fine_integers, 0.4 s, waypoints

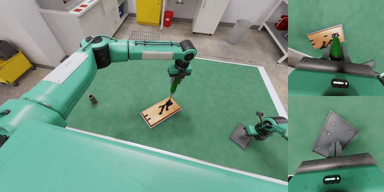R 487 -552 15, 0 0 -100, 14 -99 0, 2. L 619 -55 251, 2 1 -100, 34 -94 0, 33. Base. Camera 127 14 773, 56 14 -82, 23 -97 0
48697,-55233,1501,-31320,-2280,3,168,61934,-5540,25133,-30879,-5466,-285,3325,0,0,0

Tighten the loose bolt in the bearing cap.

48644,-55229,1457,-31333,-2286,-32,0,60717,-4266,25451,-30869,-5465,-296,2350,-2,0,0
